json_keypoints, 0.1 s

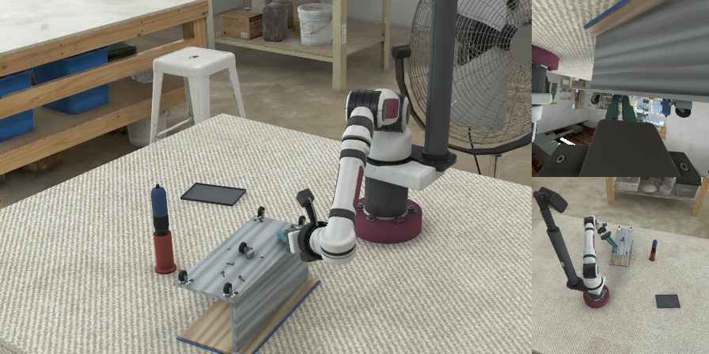R 369 -18 138, -46 -81 -37, 87 -49 0, 6. Camera 1475 824 887, -71 -57 -41, -61 79 -3
{"arm": {"points": [423.3, 78.5, 183.0, 357.2, -11.9, 138.1, 379.9, -24.8, 138.2]}}

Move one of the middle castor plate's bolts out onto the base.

{"arm": {"points": [423.3, 78.4, 183.6, 357.3, -12.0, 138.4, 379.9, -24.8, 138.5]}}
